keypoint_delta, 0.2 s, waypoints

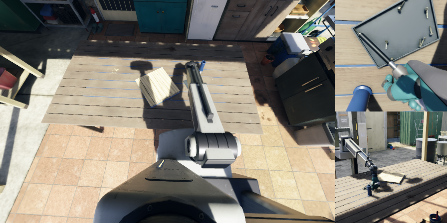R 257 858 764, 56 37 74, -39 91 -16, 0, tips 35 65 102, 18 32 74, 5 29 74, -8 26 68, -19 27 69. Base. Camera 884, 0 93 36, 100 0 0

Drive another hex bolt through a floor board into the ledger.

R499505500510483497512484499t499502499i501500500m500500500r500502485l502501478 B500500500
